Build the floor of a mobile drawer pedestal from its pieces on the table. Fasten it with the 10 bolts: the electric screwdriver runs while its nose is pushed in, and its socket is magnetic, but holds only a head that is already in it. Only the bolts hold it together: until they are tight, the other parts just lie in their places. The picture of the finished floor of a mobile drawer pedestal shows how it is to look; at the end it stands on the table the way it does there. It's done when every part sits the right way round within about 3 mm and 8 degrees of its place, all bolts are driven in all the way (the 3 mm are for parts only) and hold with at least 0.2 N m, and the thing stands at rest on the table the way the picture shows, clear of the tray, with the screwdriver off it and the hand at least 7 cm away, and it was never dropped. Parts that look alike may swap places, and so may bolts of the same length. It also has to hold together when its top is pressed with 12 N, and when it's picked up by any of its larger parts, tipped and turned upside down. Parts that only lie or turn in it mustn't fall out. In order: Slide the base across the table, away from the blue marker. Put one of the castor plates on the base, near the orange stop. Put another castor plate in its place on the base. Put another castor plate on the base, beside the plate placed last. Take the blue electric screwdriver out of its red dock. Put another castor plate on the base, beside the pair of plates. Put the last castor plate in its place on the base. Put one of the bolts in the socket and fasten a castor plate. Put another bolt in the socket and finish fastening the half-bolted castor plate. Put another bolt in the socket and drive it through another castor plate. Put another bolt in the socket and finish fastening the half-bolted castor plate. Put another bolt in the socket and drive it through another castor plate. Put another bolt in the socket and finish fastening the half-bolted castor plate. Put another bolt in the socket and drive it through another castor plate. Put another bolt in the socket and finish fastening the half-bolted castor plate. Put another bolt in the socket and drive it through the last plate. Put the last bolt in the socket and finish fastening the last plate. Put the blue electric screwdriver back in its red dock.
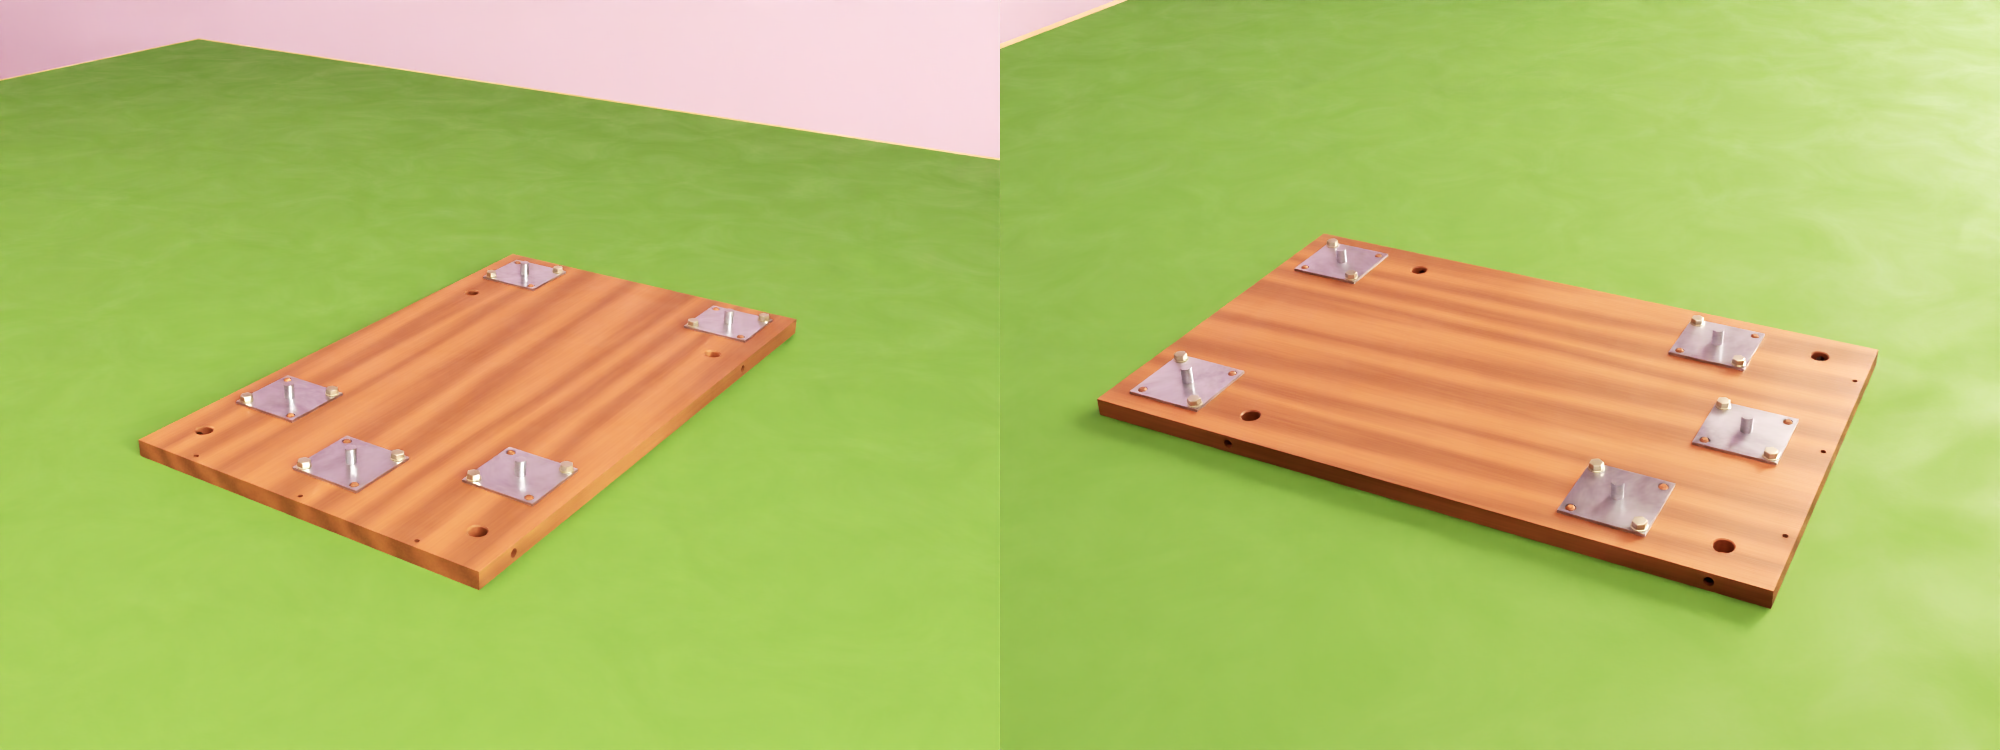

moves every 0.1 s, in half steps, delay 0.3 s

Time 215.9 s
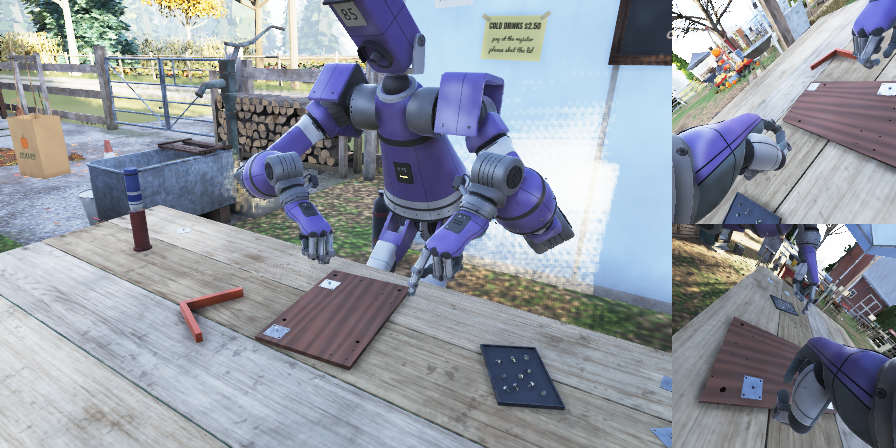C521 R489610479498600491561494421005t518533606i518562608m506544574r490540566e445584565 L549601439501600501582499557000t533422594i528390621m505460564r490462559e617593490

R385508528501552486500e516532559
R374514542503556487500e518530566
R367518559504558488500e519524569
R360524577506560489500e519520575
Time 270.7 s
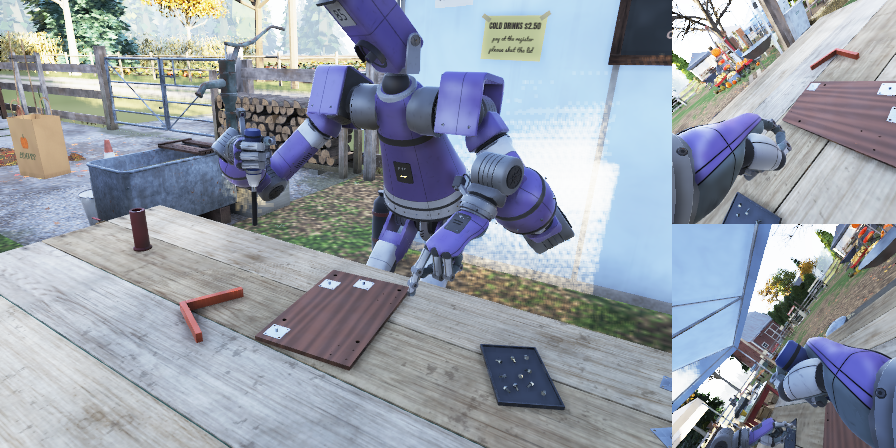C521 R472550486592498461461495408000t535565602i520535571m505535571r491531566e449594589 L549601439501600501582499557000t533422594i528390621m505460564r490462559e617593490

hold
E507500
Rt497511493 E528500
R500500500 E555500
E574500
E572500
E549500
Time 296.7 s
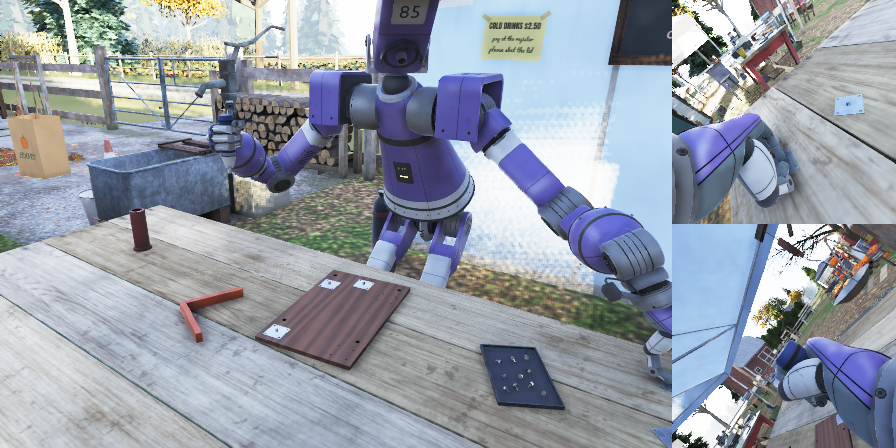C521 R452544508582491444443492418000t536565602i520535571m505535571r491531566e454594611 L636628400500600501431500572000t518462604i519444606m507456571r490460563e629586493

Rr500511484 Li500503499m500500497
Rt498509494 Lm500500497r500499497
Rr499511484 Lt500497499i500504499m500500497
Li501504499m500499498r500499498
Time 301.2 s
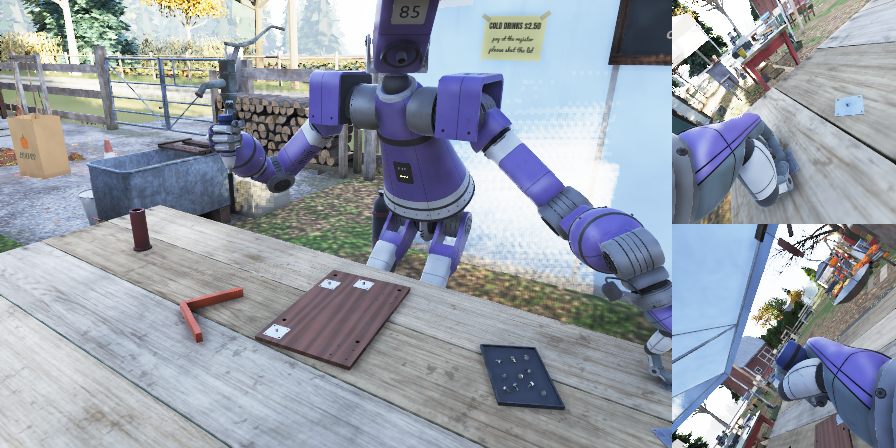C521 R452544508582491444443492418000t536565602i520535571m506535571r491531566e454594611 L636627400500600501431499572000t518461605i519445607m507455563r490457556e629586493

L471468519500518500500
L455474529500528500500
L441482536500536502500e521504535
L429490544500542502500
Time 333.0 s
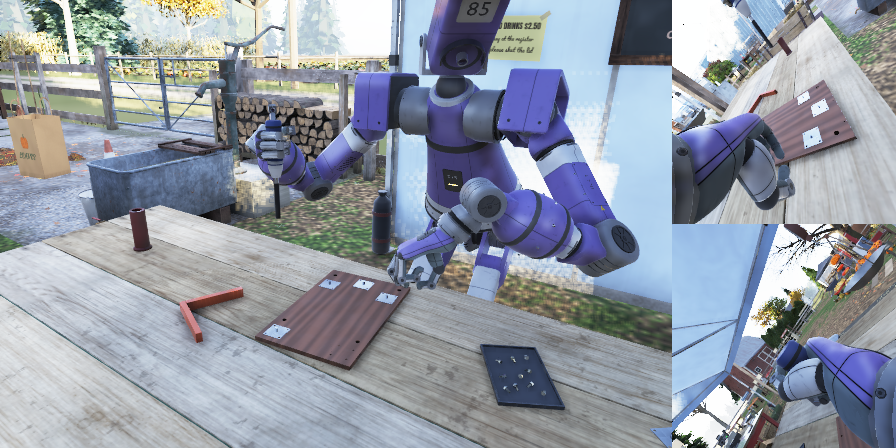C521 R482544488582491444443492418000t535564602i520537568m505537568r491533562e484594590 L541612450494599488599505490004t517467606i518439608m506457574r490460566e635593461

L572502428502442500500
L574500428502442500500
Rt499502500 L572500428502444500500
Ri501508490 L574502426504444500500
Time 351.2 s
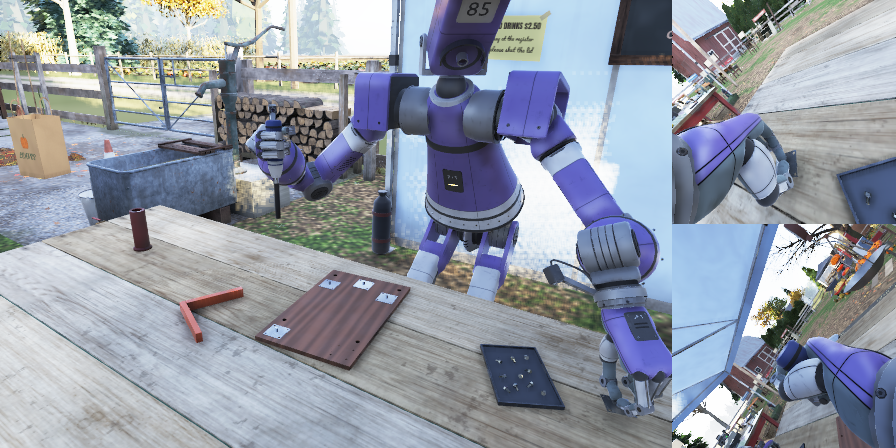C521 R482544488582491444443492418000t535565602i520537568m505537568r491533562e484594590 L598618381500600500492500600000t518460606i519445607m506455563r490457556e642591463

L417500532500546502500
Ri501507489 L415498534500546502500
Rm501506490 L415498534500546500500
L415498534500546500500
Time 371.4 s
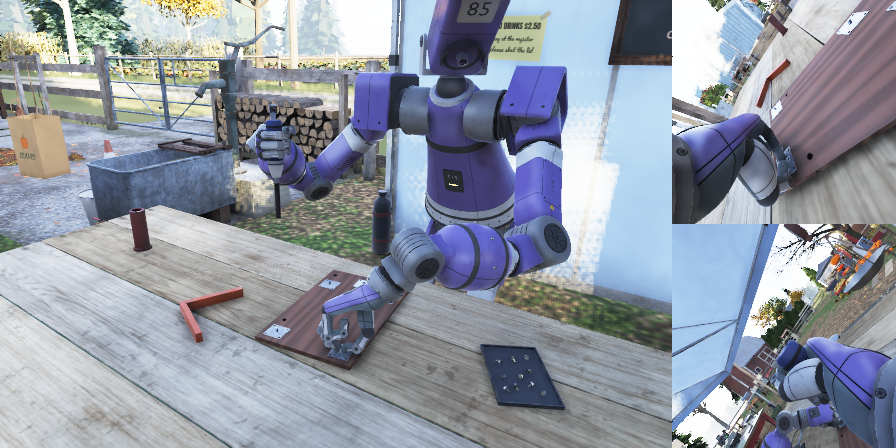C521 R482544488582491444443491418000t534565602i520537568m505537568r490533562e484594590 L503625419485594470594504466000t518460605i519445606m506455563r490457556e597589454

Lt501505502i500495502
Ri501507490 L502516502t501506503
Rt499504497m501507490 Li499495503
Rr499510491 L502514502t501506504i499494504
L502508502
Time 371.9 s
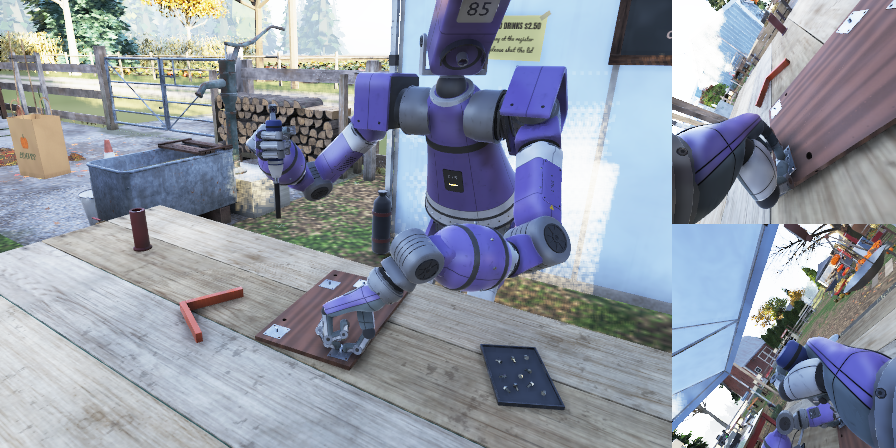C521 R482544488582491444443492418000t535565603i520537568m505537568r491533563e484594590 L503625418485594470594504466000t518462603i520443604m506455563r490457556e597589455

Rt498504497 L502498500t501506504i499494505
L500484498t501505503
L498466494
Rt499504497r498511492 L498454492t499500500i500501500m500501503r500501502
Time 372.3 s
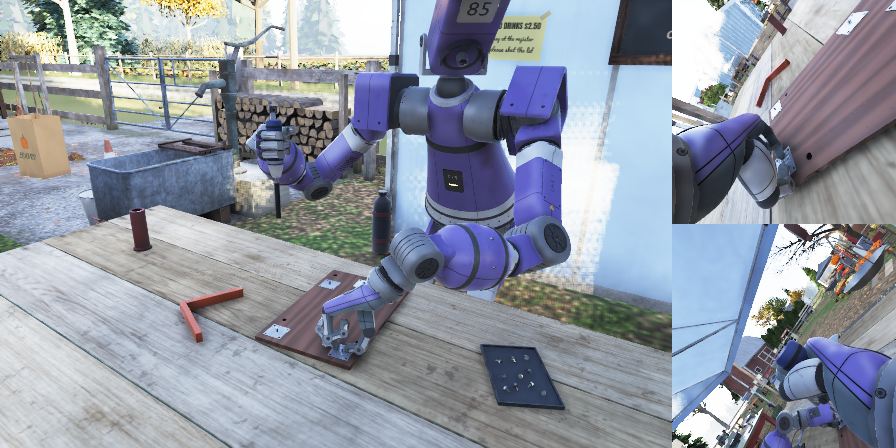C521 R482544488582491444443492418000t535565602i520538568m506537568r491533562e484594590 L503625419486594470594504466001t518464605i519441606m506455563r490457556e597589454

L498456494t499498499i500503499m500501507r500502506
Rm500507491 L498464496i500503498m500502507r500503507
L498476498t499499499m500501507r500502506
L500488498m500500505r500501505
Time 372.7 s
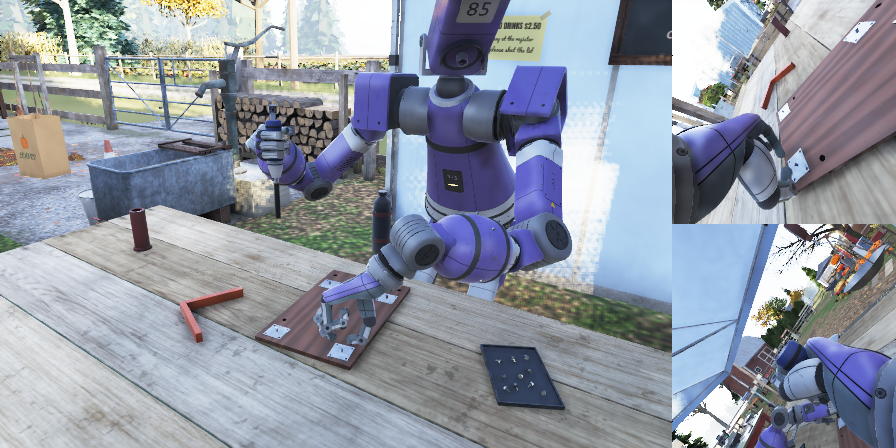C521 R482544488582491444443492418000t534565602i520538568m506537568r491533562e484594590 L503618417486595470594503466007t519469607i518437609m506456564r490458556e596587453

Lm500500502
Lm500499502
L500500500
Rr499510491
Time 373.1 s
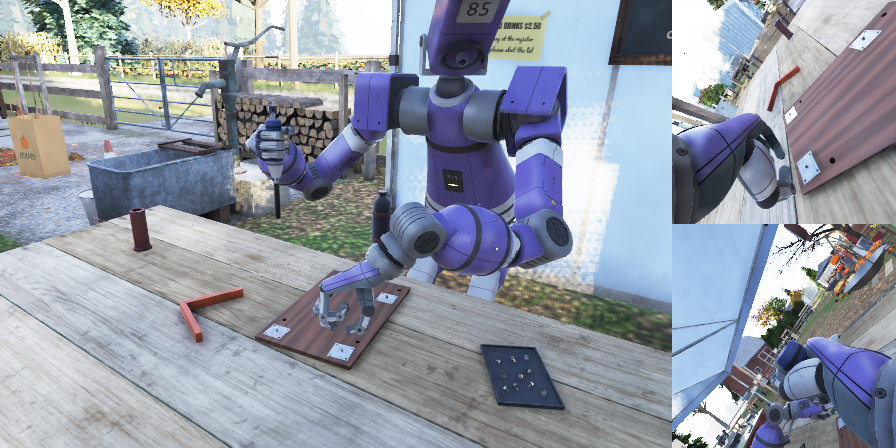C521 R482544488582491444443492418000t534565602i520538568m506537568r490533563e484594590 L503613417486595470594503466004t518467606i518439608m506457573r490460564e595585451

Lr500500501
Rt499504498i502507489m500507490
hold
hold
Rt499502499
Rt499501499
Ri501507489
Rt500501499
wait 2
Rt499502499
hold
Rr500511492
Rt499503499
hold
Rm500506490
Rt498503498
Rt498504498r499510491
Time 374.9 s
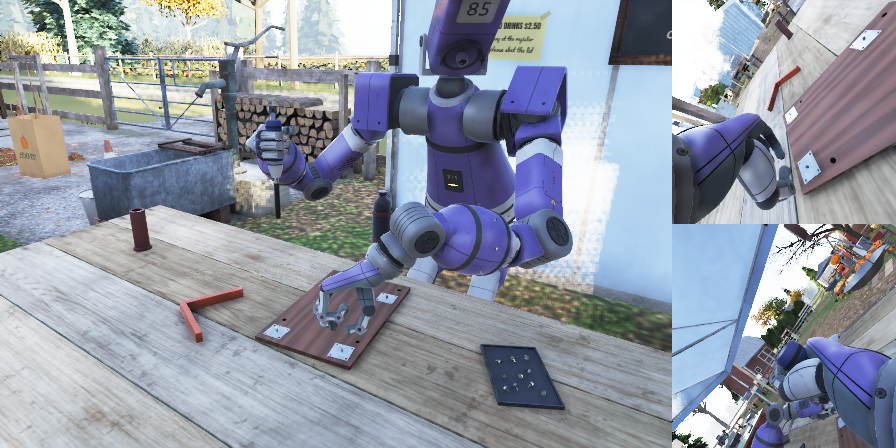C521 R482544488582491443443492418000t535564602i520537568m505537568r491533563e484594590 L503613417486595470594503466004t518467606i518439608m506456574r490460566e595585451

hold
Rt498504497
hold
hold
Rr498511492
hold
hold
hold
Rt499504497
hold
hold
hold
Rt499504498
Rr499510491
hold
hold
hold
hold
Rt499505497
hold
hold
Rr500511492
hold
Rt498505497m500507490
hold
hold
hold
hold
Rr499510492
hold
hold
Rr498510491
hold
hold
hold
Rt499505496
hold
Rr499511492
hold
Rt498505497
Rm501507490
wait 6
Ri502507489
Rm500507490r500511492
hold
Rt499501499
Rt500501500
Rt500501500r499510491
Rt500501500
Ri501507489
hold
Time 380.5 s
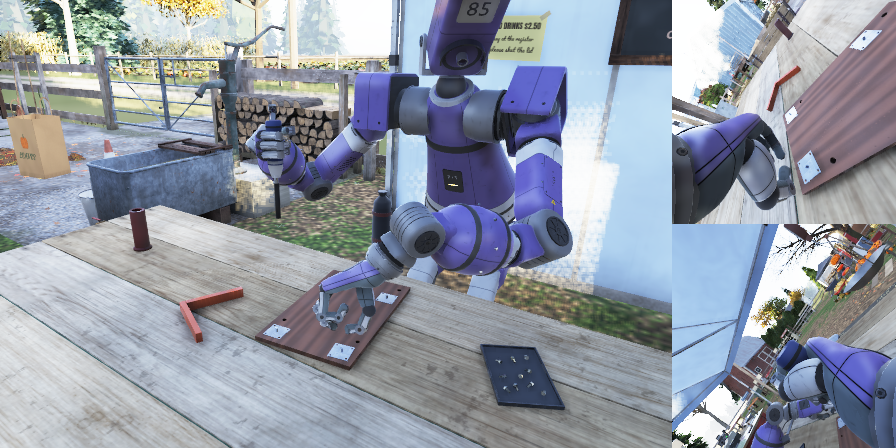C521 R482544488582491443443492418000t535564603i520537568m506537568r491533563e484594590 L503613417486595470594503466004t518467606i518439608m506456574r490460566e595585451

Rr498511492
hold
Rt499502498
Rt498502498
Rt498503498m499507491
hold
hold
hold
Rt499503498m500507490
Rr499510491
Rt499504498m501507490
hold
hold
hold
hold
Rt498504497
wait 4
Rt499504498
Rr500511492
hold
hold
Rt498505497
Rt499502499i501507489
Rt500501499r499510491
hold
hold
hold
Rt499502499
Rr498510492
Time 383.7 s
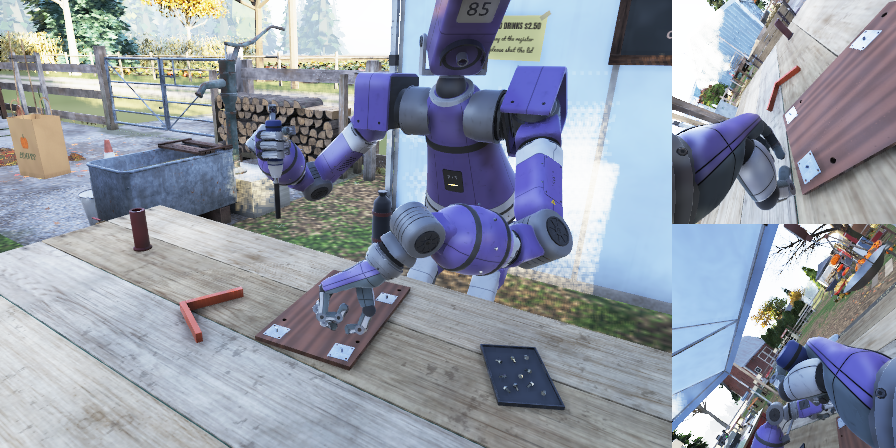C521 R482544488582491443443492418000t535564602i520537568m506537568r490533562e484594590 L503613417486595470594503466004t518467606i518439608m506456574r490460566e595585451

hold
Rt499503499
Rm500506490
Rt498503498
hold
hold
Rt499503498
Rt499504498
hold
Rr500511492
hold
Rt499504497
hold
hold
hold
Rr499510491
hold
Rt498504497
hold
hold
hold
Rt499504498r498511492
hold
Rm500507490
hold
hold
Rt499505497
hold
hold
Rr499510491
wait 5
Rr500511492
hold
hold
hold
hold
Rt498505496
hold
Rr499510491
hold
hold
Ri502507489
Rt498504498r498511492
hold
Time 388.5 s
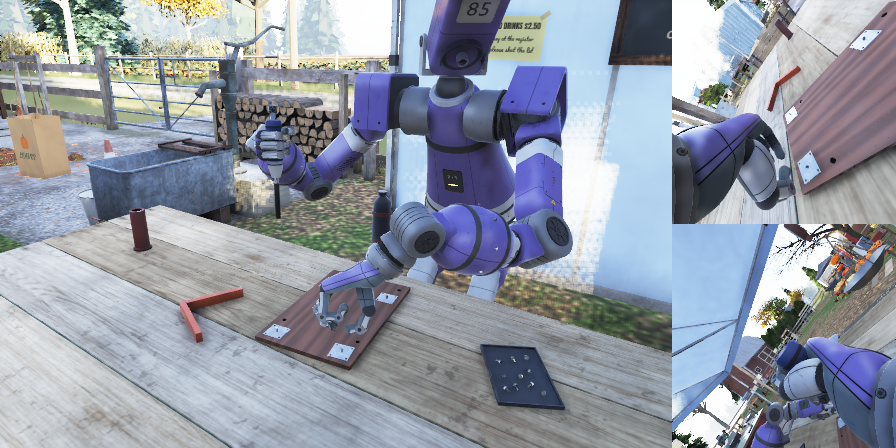C521 R482544488582491444443492418000t534565602i520538568m505537568r490533563e484594590 L503613417486595470594503466004t518467606i518439608m506456574r490460566e595585451

Rt499502499
Rt500501500
hold
Rt500501500
hold
Rt499502499
Rt499502498
Rr499510491 L500502500502500500500
Rt498503498 L500504502504500498500
Rt498503498 L500512502514500492500
L500522502526500489500
Ri501507490 L500530504532500485500
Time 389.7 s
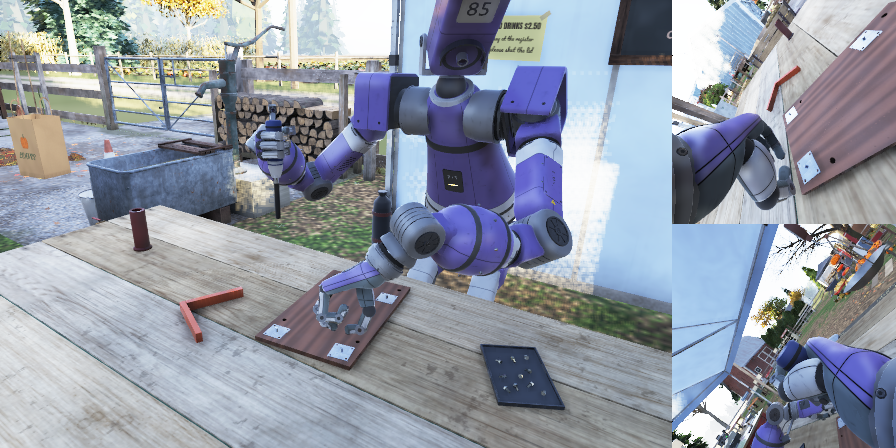C521 R482544488582491444443492418000t535564602i520537568m505537568r490533563e484594590 L503614417486595471594503466004t518467606i518439608m506456574r490460566e595585451

Rt498503498 L500534504534500485500
Rm501507491 L498532504526500487500
Rt499504498 L500528502516500492500
Rr500511492 L500520502506500496500
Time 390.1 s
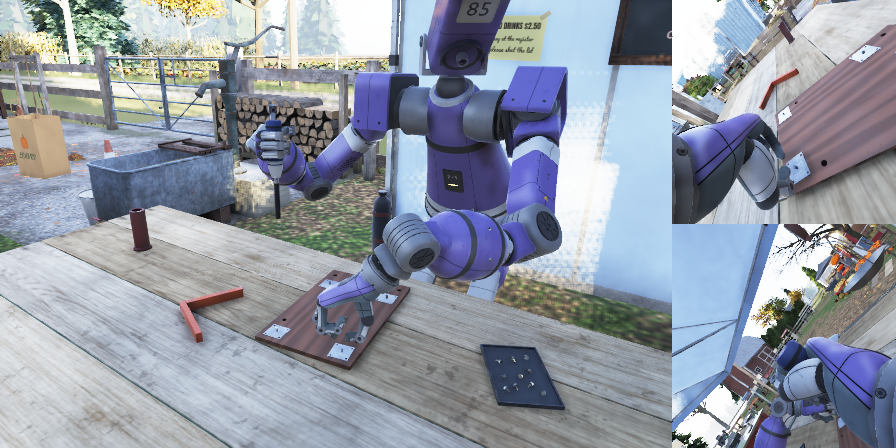C521 R482544488582491443443492418000t535564602i520537568m505537568r490533562e484594590 L503619418495599489594501467004t518467606i518439608m506456574r490460566e590582451

L502514500
L500506500500500500500
hold
Rm500507490
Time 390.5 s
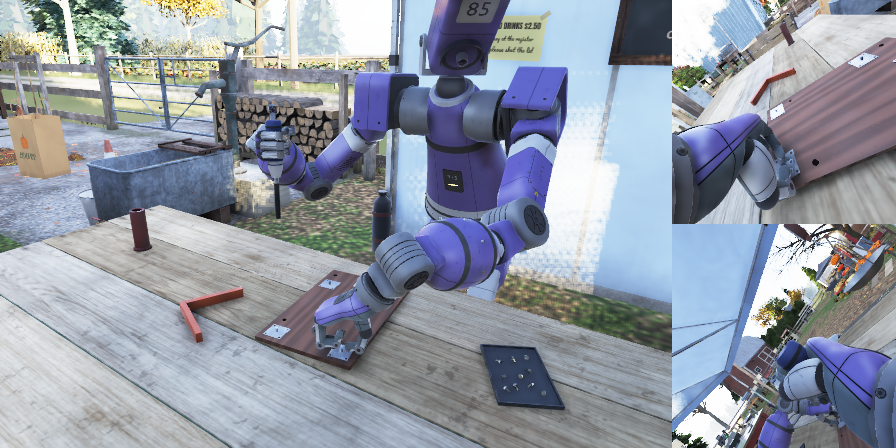C521 R482544488582491443443492418000t535565602i520538568m506537568r491533562e484594590 L503624419500600500594500467004t518467606i518439608m506456574r490460566e584579451

Ri501507489
Rt498504497r499510492
hold
hold
Rr498510491
Rt499504498
Rm500507490
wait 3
Rt499505497
hold
L500502500
Rr499511492 L500504500t500499500i500501500
hold
Lt500496499i500503499m500500498r500499498
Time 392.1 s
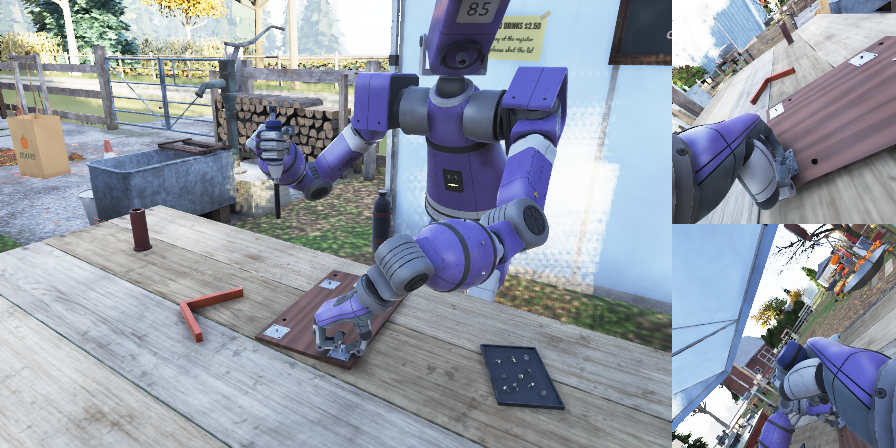C521 R482544488582491443443492418000t534565602i520538568m506537568r490533562e484594590 L503625419500600500594500467004t518467606i518439608m506456574r490460566e584579451

Lt501494498i501505498m500500497r500500497
Lm500500497r500500497
Lt500496498i500504498m500500497r500500497
Lm500500497r500500497
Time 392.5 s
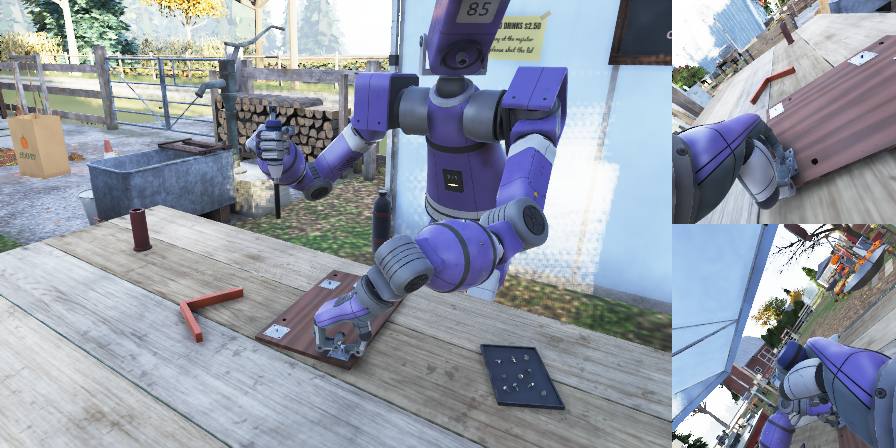C521 R482544488582491443443492418000t535565602i520538568m506537568r490533563e484594590 L503625419500600500594500467003t518466606i518440607m506456574r490460566e584579451

Rr500510491 Lt500498499m500500497r500500497
Rt498505496 Li500503500m500500497r500500497
Lt500498500m500500497r500499497
Rm499506490 Lt500497499m500500497
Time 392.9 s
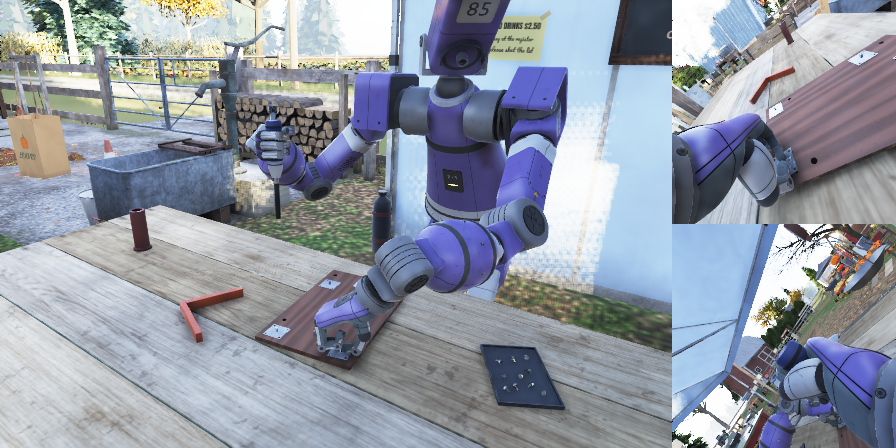C521 R482544488582491443443492418000t535565602i520538568m506537568r491533563e484594590 L503625419500600500594500467000t518461604i519444606m506456569r490460562e584579451

Lt500496499i501504499m500500497r500499498
Lr500499498
Li501504498m500499498
Rr499511492 Lt500495498r500499499
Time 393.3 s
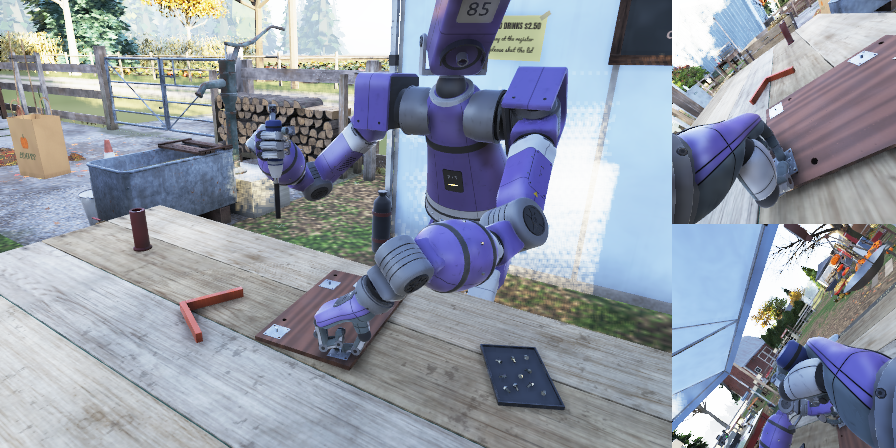C521 R482544488582491443443492418000t534566601i520538568m505537568r491533562e484594590 L503625419500600500594500467000t518461605i519445607m506456566r490459558e584579451

Rt499504498m500507490 Li500505498r500499499
hold
hold
Rm501506490
Rr498510491
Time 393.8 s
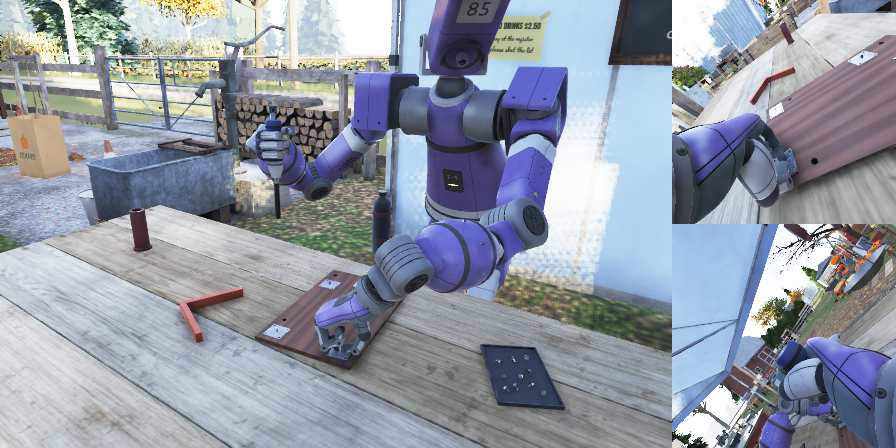C521 R482544488582491444443492418000t534566602i520538568m505537568r491533563e484594590 L503625419500600500594500467000t518461605i519445607m506455563r490457556e584579451

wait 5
Li501505497
hold
hold
Rt498505497i502507488r499511492
L500500500
L500498500
Rt499503498 L500492500500502500500
Rt500501499 L502486500500506500500
L502484500500510500500t501496498
Rt500501499 L502484500500512500500
Rm500507490 L500488502500510500500
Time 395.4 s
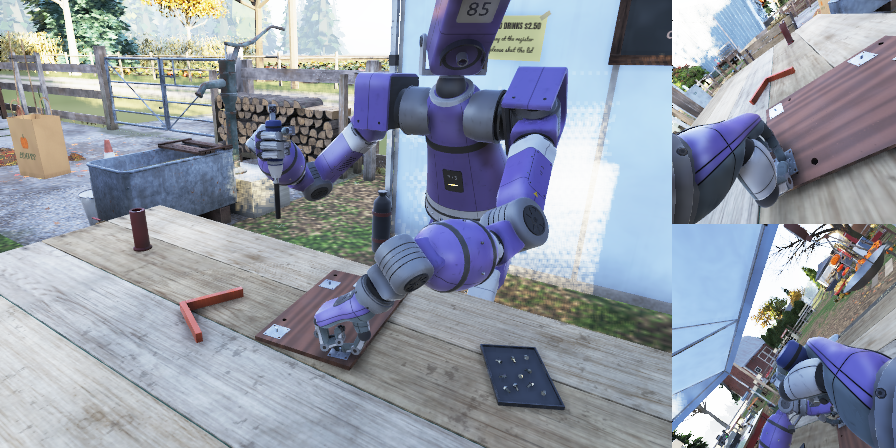C521 R482544488582491444443492418000t534565602i520538568m506537568r491533563e484594590 L503624419500600500594500466000t518461605i519445607m506455563r490457556e584579451

Rt499502499r499511491 Lt501495498
Ri501507489
hold
Rt498503499
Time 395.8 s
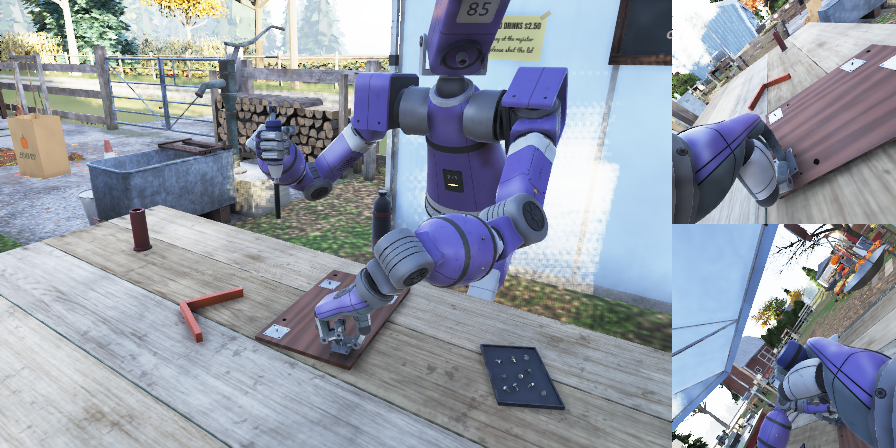C521 R482544488582491443443492418000t535564602i520537568m506537568r491533563e484594590 L504621419500600500592500460000t518461605i519445607m506455563r490457556e583576450

hold
Rt498503498
hold
Rt498504497
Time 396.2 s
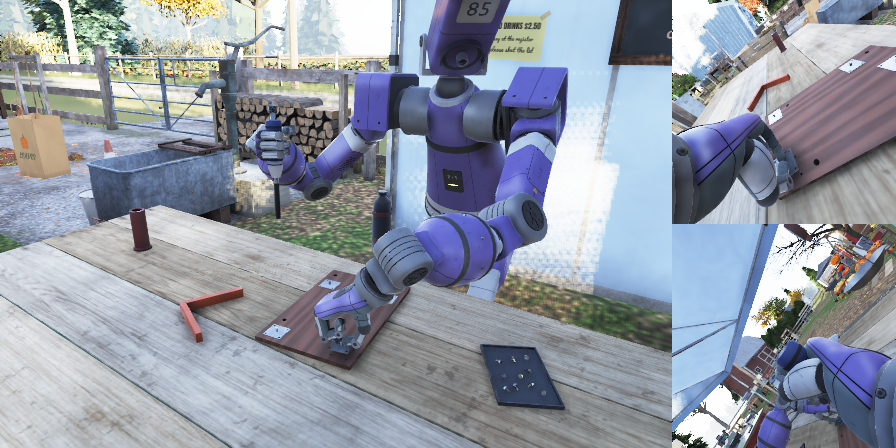C521 R482544488582491443443492418000t535564603i520537568m505537568r491533562e484594590 L503621419500600500591500459000t518461606i519445607m506455563r490457556e582576450

hold
hold
hold
hold
Rt499504498
hold
hold
Rt499505497r500511492 Lt500496498
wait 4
Rr499510492
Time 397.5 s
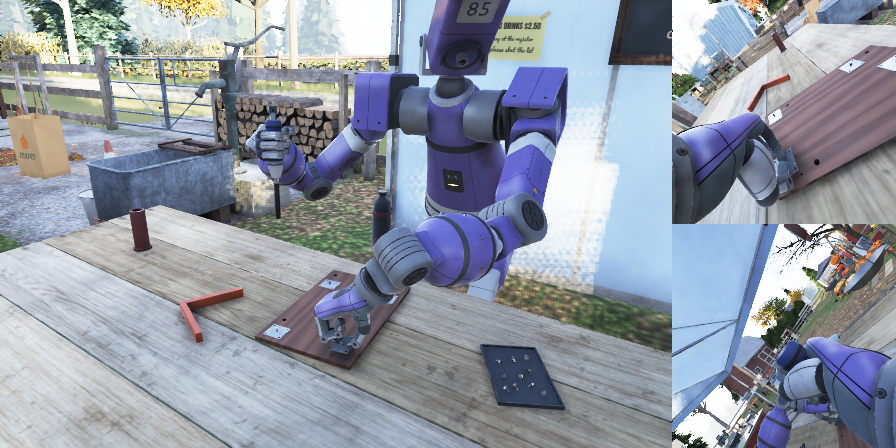C521 R482544488582491443443492418000t535565602i520537568m505537568r491533563e484594590 L503621419500600500591500459000t518461606i519445607m506455563r490457556e582576450

hold
hold
Rt498505496r498510492
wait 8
Rt499505498
Rm500507491
Rr500511491
Rt498505497 Lt500496499
hold
Rt498505496 Li501506497
hold
Lt501495498
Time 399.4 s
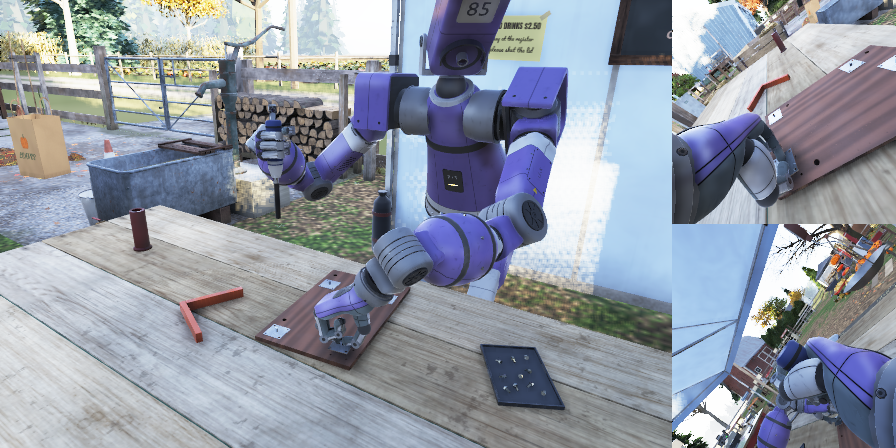C521 R482544488582491443443492418000t535565603i520538568m505537568r491533562e484594590 L503621419500600500591500459000t518461606i519445607m506455563r490457556e582576450

Li501506496
Rr499510492
hold
Rm500507490
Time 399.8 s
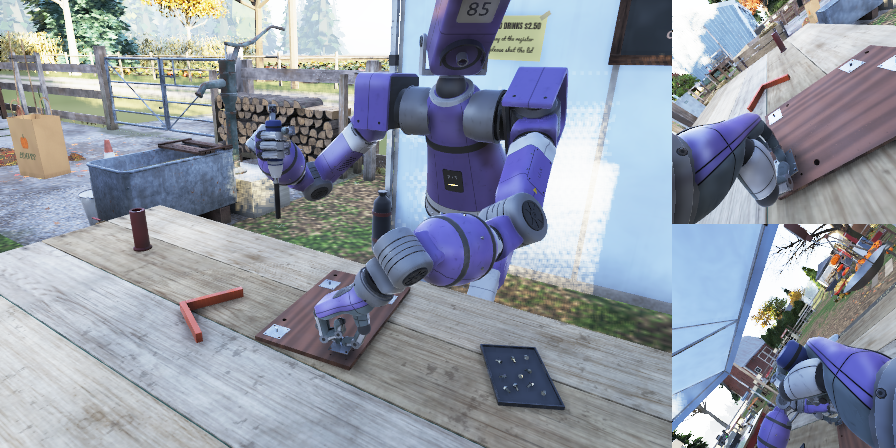C521 R482544488582491443443492418000t534565602i520538568m505537568r491533562e484594590 L503621419500600500591500459000t518461606i519446607m506455563r490457556e582576450

hold
Rr498510491
hold
hold
hold
Ri501507490
hold
Rr499511492
hold
hold
Ri501507489
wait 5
Rr500510491
hold
hold
Rt499504497
hold
hold
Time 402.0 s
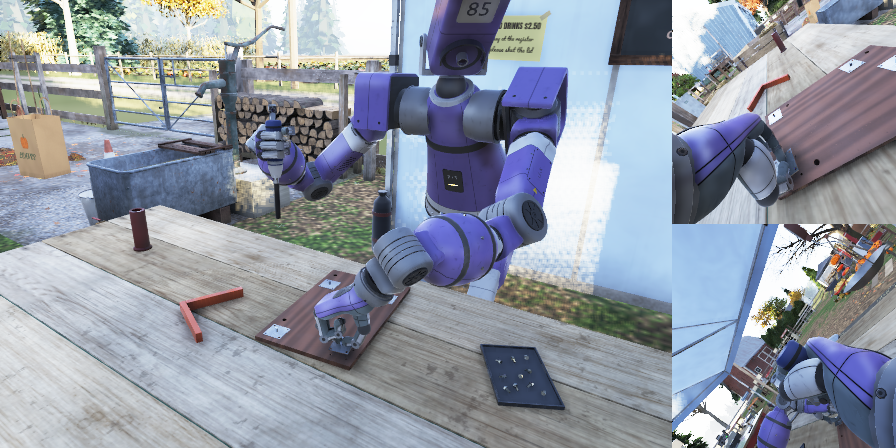C521 R482544488582491443443492418000t535565601i520538568m505537568r491533562e484594590 L503621419500600500591500459000t518461606i519446607m506455563r490457556e582576450

Ri502507489
hold
Rr499511492
hold
Rt499501499
Rt499500500
hold
Rt500501500i501507489r498510491
hold
hold
Rt499503499 Li501505497
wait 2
Rt498503498
hold
Rt498504497r499511492
hold
Rm501506490
hold
Rt499504497 Lt501494497
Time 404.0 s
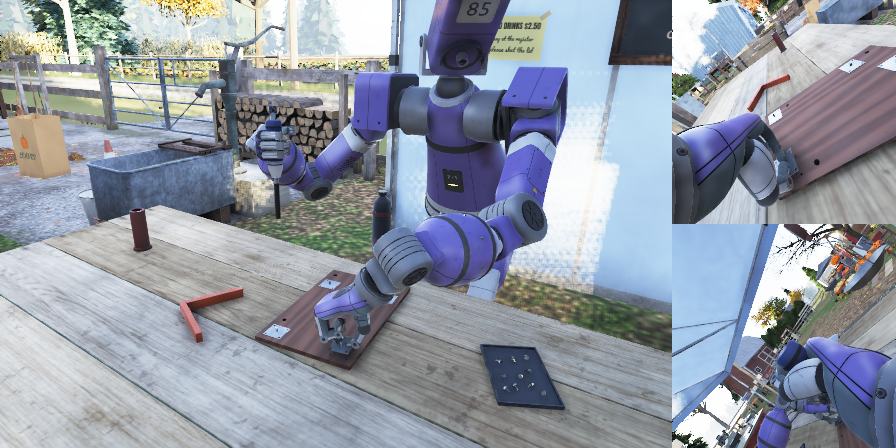C521 R482544488582491444443492418000t534565602i520538568m505537568r490533563e484594590 L503621419500600500591500459000t518461606i519445607m506455563r490457556e582576450

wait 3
Rr500510491
Rt499504498
hold
Rm500507490
hold
Rr499511492
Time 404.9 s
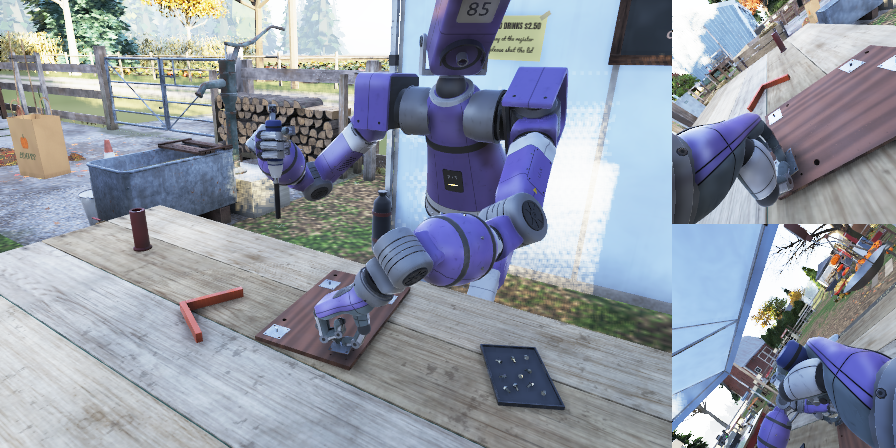C521 R482544488582491443443492418000t535565602i520538568m506537568r491533562e484594590 L503621419500600500591500459000t518461606i519445607m506455563r490457556e582576450

Rt498505497
hold
hold
hold
Rm499507490r498510492
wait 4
Rm500507490
L502500500498502502500
Rm501507490 L502502500496502506500
L502506500490504512500
Rt499505496r500511491 L502510502486504516500
L502512502488504516500
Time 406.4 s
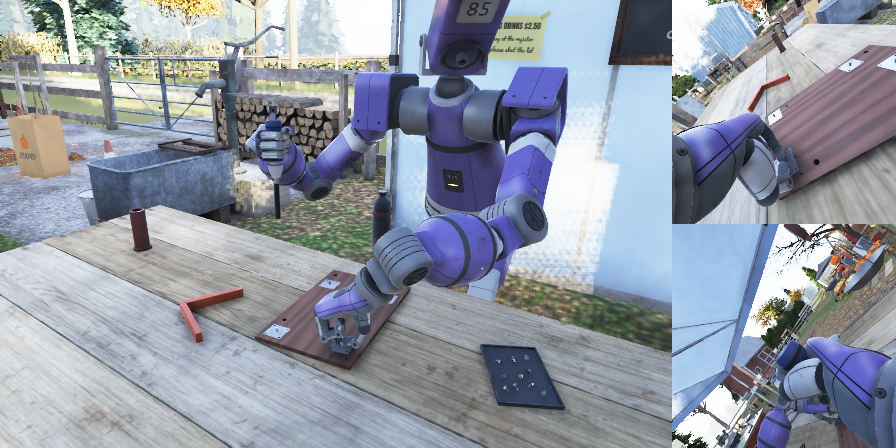C521 R482544488582491443443492418000t534565602i520538568m505537568r490533563e484594590 L503621419500600499591500459000t518461606i519445607m506455563r490457556e583576450

L502510502490504512500
L500508500
L500506500
L500506500500500502500
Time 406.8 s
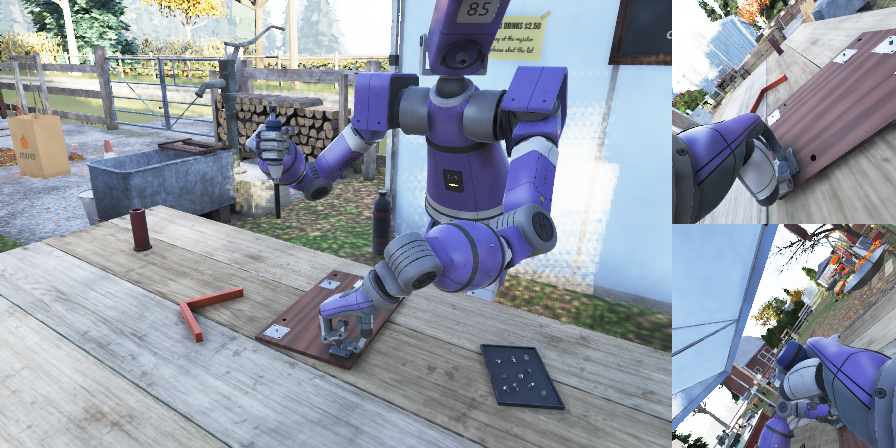C521 R482544488582491444443492418000t535565601i520538568m506537568r491533562e484594590 L503623419489599491589506456000t518461606i519445607m506455563r490457556e588582452

L500504500
Rt498505498 L500504500
Rr498510492
hold
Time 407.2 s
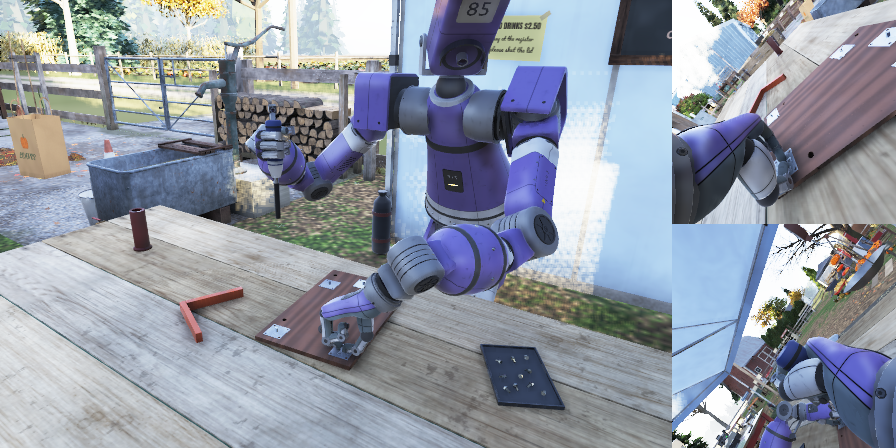C521 R482544488582491443443492418000t535566601i520538568m506537568r491533562e484594590 L503625419487599489589507455000t518461606i519445607m506455563r490457556e589583452

Rt498505497
hold
hold
hold
Rt499505496
Rm500507490
Rr499511492
Rt498505496
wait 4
Rr500510491
hold
hold
Rt498504498
hold
Rr499511492
hold
hold
Rt499504497
hold
hold
hold
Rr498510491
hold
hold
hold
Rm500507491
hold
